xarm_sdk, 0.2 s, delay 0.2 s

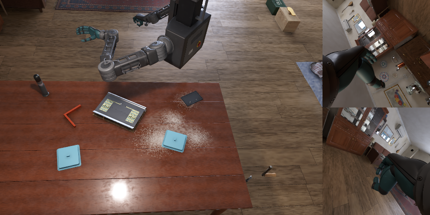R 622 -259 113, 43 0 -90, 90 1 43, 2, tips 17 34 106, 18 60 108, 7 43 74, -10 40 66. L 582 386 361, 42 91 -1, -91 42 0, 75, tips 15 -2 125, 21 -92 126, 4 -92 126, -13 -93 122. Base. Camera -579 1217 1419, 29 -52 -80, -81 -58 8
right.set_servo_cartesian([621.6, -259.4, 113.2, 154.8, 0.4, 90.1])
right.set_gripper_position(21)
right.move_thumb(17.2, 34.1, 106.3)
right.move_index(18.3, 59.8, 108.0)
right.move_middle(6.7, 43.2, 74.1)
right.move_ring(-10.2, 40.1, 66.0)
left.set_servo_cartesian([582.2, 386.4, 361.5, -143.6, 89.6, -78.5])
left.set_gripper_position(663)
left.move_thumb(15.1, -2.0, 124.6)
left.move_index(20.7, -91.9, 125.7)
left.move_middle(4.4, -92.0, 125.6)
left.move_ring(-12.6, -92.6, 122.0)
base.move(0.0, 0.0, 0.0)

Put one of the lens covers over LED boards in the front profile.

right.set_servo_cartesian([621.0, -260.2, 113.0, 154.8, 0.4, 90.1])
right.set_gripper_position(23)
right.move_thumb(17.3, 34.5, 106.9)
right.move_index(17.9, 60.0, 107.8)
right.move_middle(6.7, 43.9, 73.5)
right.move_ring(-10.2, 40.0, 65.9)
left.set_servo_cartesian([581.7, 385.7, 361.0, -148.0, 89.6, -82.8])
left.set_gripper_position(661)
left.move_thumb(15.2, -2.6, 124.0)
left.move_index(20.7, -92.1, 125.7)
left.move_middle(4.4, -92.2, 125.6)
left.move_ring(-12.6, -92.8, 122.0)
base.move(-0.7, 1.5, 10.0)
